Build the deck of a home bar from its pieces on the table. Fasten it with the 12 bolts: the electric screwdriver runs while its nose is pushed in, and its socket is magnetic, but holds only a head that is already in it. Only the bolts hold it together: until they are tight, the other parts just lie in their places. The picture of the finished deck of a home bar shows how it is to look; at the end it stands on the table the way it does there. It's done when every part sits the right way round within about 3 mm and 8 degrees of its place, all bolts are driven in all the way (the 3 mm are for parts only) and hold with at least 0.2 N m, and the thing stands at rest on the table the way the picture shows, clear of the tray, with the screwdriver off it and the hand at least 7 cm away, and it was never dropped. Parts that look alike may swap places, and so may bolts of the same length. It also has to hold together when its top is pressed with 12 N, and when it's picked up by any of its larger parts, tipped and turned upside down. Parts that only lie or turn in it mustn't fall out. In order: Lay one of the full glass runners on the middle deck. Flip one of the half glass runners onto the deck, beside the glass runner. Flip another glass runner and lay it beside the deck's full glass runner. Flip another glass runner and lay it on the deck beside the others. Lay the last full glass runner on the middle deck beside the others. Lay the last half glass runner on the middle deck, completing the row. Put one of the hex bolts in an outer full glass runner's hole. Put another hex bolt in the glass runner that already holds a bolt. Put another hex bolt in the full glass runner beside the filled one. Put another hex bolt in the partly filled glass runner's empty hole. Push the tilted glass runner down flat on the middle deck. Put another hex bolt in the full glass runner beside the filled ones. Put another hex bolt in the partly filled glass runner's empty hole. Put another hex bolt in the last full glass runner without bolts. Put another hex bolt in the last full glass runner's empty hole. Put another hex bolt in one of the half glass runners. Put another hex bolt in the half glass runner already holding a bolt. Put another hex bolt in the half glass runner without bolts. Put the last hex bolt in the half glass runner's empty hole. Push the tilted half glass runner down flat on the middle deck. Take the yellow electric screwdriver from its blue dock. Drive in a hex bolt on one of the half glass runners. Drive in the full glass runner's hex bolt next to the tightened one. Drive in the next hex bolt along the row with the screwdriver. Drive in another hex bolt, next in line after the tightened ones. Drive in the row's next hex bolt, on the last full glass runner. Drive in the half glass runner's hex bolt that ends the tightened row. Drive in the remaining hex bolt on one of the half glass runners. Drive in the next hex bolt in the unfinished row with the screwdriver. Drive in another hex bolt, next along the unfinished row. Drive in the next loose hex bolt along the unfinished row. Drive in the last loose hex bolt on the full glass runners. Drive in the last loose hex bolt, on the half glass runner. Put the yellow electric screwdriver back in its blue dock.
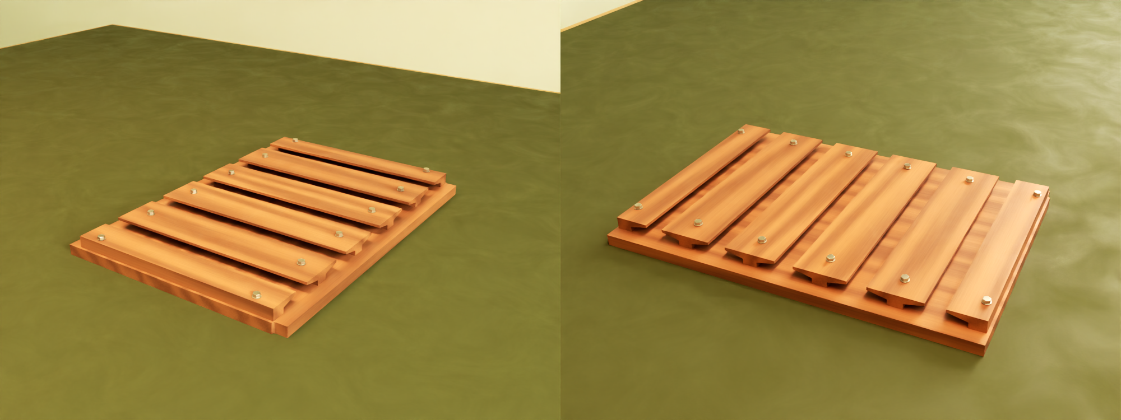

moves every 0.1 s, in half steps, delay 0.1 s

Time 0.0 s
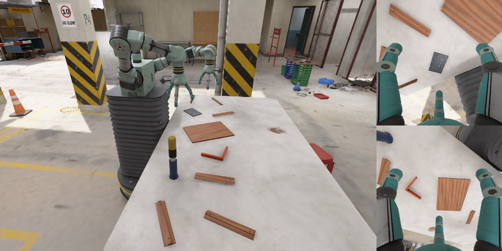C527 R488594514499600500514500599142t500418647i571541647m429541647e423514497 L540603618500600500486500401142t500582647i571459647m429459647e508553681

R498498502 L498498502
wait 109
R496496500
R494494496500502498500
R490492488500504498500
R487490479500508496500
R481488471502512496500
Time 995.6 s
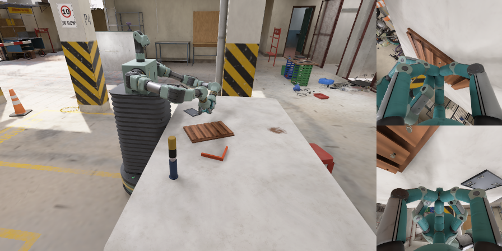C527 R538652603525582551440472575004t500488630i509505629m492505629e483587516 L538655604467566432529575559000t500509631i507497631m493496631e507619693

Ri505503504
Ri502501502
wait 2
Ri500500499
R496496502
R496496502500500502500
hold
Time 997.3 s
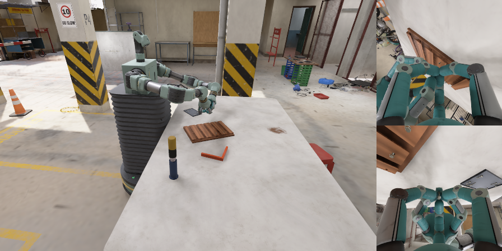C527 R538652603525582551441471575013t500485633i513507632m487507632e484587517 L538655604467566432529575559000t500509631i507497631m493496631e507619693

hold
hold
hold
Rt500499500
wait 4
Rt500503498i497498498m503498498
Rt500505497i494497496m506497496
Rt500507496i491495494m509495494
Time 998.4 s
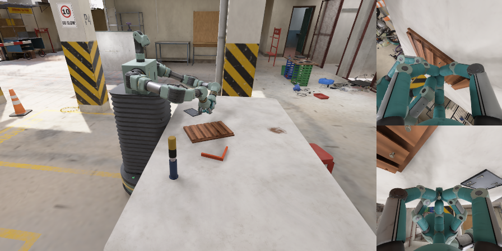C527 R538652603525582551441471575013t500485632i513507632m488507632e483587517 L538655604467566432529575559000t500509631i507497631m493496631e507619693

Ri493496496m507496496
Rt500504499
Rt500502500i497499499m503499499
Rt500500502i499500501m500501501
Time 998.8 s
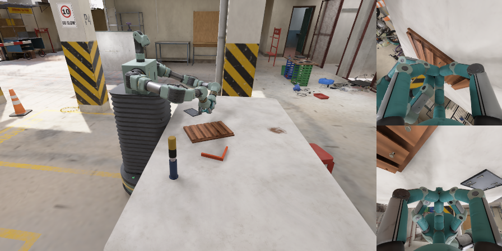C527 R538652603525582551440471575001t500491630i508504629m493503629e483587517 L538655604467566432529575559000t500509631i507497631m493496631e507619693

Rt500499501m501500500
Rt500500501i498499500m502499500
Rt500501500
hold
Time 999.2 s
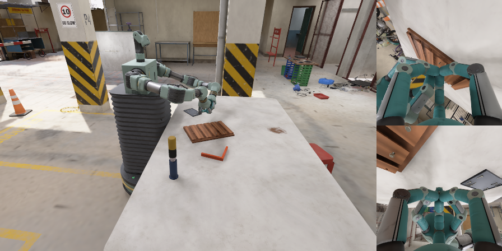C527 R538652603525582551440471575002t500490631i507504630m493504630e483587517 L538655604467566432529575559000t500509631i507497631m493496631e507619693

Rt500502500m503499499
Ri497499499
Rm503499498
Ri497498498
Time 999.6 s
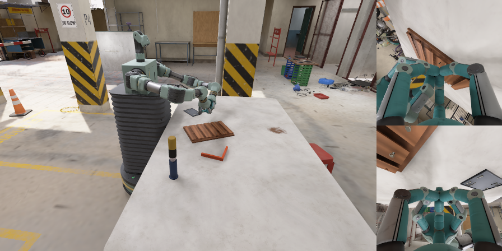C527 R538652603525582551440471575001t500491631i508504631m493504631e483587516 L538655604467566432529575559000t500509631i507497631m493496631e507619693

hold
hold
hold
hold
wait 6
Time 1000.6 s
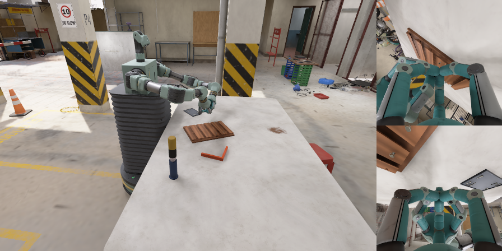C527 R538652603525582551441471575001t500491632i507504631m493504631e483587516 L538655604467566432529575559000t500509631i507497631m493496631e507619693

Rt500501500
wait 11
Ri496499498 Li498501499m502501499
Lt500499500i499500500m501500500
Rm504498497 Lt500501500i501499500m499499500
L498498502
L498500504
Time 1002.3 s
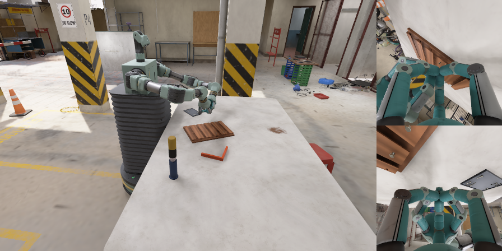C527 R538652603525582551441471575001t500491632i507504631m493504631e483587516 L538655604467566432529575559002t500509632i507496631m492496631e507619693

R498496500 L498502506t500502500i502499500m498499500
R498494500 L498504506t500503500i502499500m497499500
R496492498 L500506508i503498501m497498501
R494488494 L502504510t500502501i503498501
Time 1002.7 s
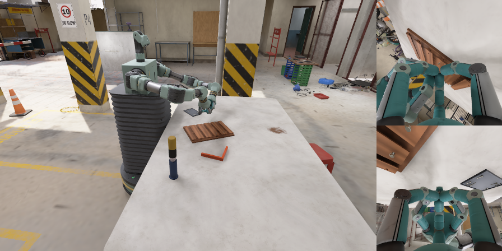C527 R538652603525582551441471575001t500491632i507505631m493504631e483587517 L538655604467566432529575559006t500512631i509495631m490495631e507619694

R492484492 L507500516
R492482490i497498497 L509492522t500501501m499499501
R494482490 L511484528i501499501
R494486490498500500500 L507482530502500500500
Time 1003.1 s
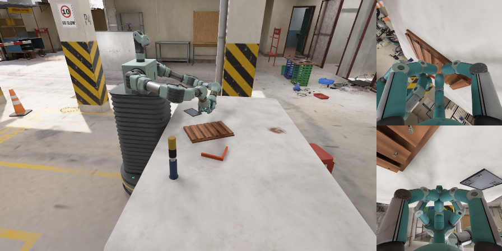C527 R537650602525582551441471575001t500491632i507504631m493504631e483586515 L539655607467566432529575559011t500513632i512494632m488494632e507619695

R496488488 L497486530506500498500
R495490482496500502500 L481492533514500495500
R495492472492500504500 L460500543524498489500
R493494462490500506500 L442504556537498483500
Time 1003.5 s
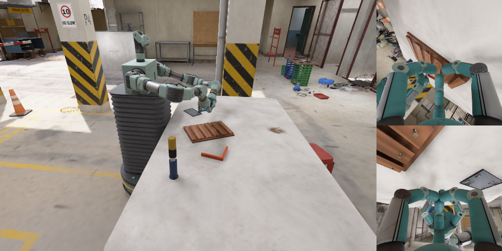C527 R537648599525583550441472575001t500491632i507504631m493504631e482585514 L539654611468569435530573562011t500513632i512493633m488493632e507617698

R494494452488500506500 L421508571547496478500
R496496442486500507500 L409510583557496474500
R499498432484500507500 L401510588561496472500
R499500422480500509500 L397512588563496472500
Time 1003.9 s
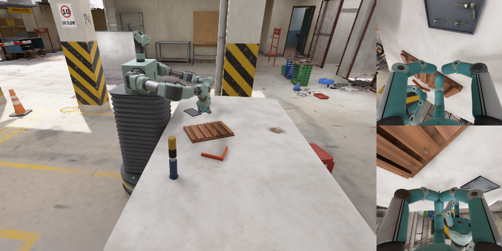C527 R536648592522587545441475577001t500491632i507504631m493504631e480582512 L528656622478586453536552578011t500513632i512493633m488493632e505613709

R501502414478500511500 L399512588561496472500
R501504410476500511500 L405514584559496474500
R501506408475500513500 L419518577551496478500
R501506408476500511500 L434524562543496482500
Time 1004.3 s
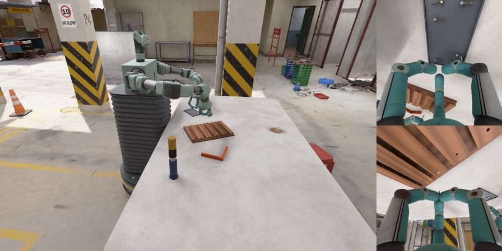C527 R536649579517592535443481580001t500491632i507504631m493504631e478579510 L513659636492598482539519590011t500513632i512493633m488493632e505605715

R498508408475500513500 L452530544531498487500
R496508408476500511500e496474498 L469534527
R495506410475500513500t500500501 L483536513510500496500
R495506410476500511500 L492534506
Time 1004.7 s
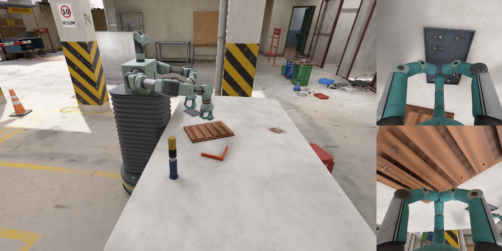C527 R536651564511597523444487582001t500491632i507504631m493504631e477575508 L507664644499600498538502592011t500513632i512493633m488493632e506602714

R495506414476500511500 L496526502
R495510418476500511500t500501500i497498498m504499497 L498518502
R497516424478500509500t500501499
R499522432482500509500
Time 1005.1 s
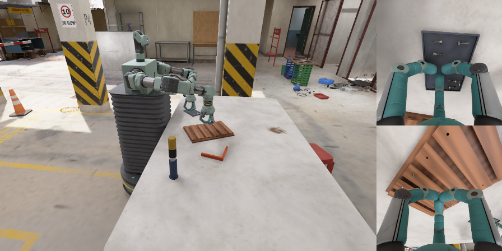C527 R536652551505599511444494583001t500490633i507504631m493503631e476572508 L506668644500600500538500592011t500513632i512493633m488493632e506605714

R498524442484500507500
R498524450486500507500
R498524460488500506500
R497524470
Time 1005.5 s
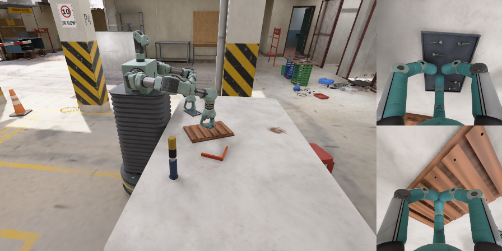C527 R536656541501600503444498583001t500490632i507504631m493503630e476572508 L506668644500600500538500592011t500513632i512493633m488493632e505605714

R499522482494500502500
R498520490 L498498500
R498516496
R498512500
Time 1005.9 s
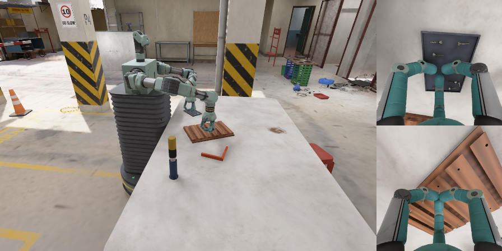C527 R536660538500600500444500583001t500490632i507504631m493503630e477573509 L506668644500600500538500592011t500513632i512493633m488493632e505605714

hold
hold
hold
hold
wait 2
